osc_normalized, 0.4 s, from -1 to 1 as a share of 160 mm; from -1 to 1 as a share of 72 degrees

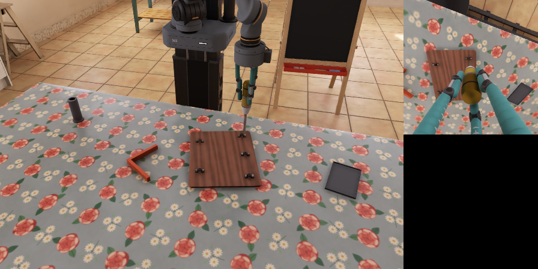R 430 354 200, -2 2 -100, -86 50 3, 36. Base. Camera 1403 489 766, -76 -24 -60, -29 96 -1

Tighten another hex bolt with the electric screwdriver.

[-0.016, 0.027, 0.009, -0.009, -0.012, 0.000, 1.00, 0.000, 0.000, 0.000]
